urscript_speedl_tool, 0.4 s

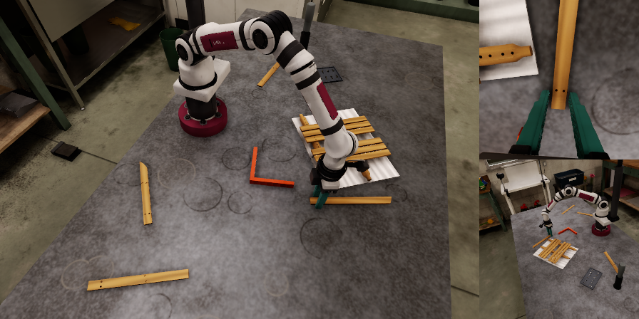R 226 731 418, 0 100 0, 1 0 -100, 29. Camera 745, 0 79 61, 100 0 0

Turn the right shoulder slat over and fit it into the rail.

speedl(in_tool([0.000, 0.000, 0.000, 0.00, 0.00, 0.00]), a=5)
rq_move(182)
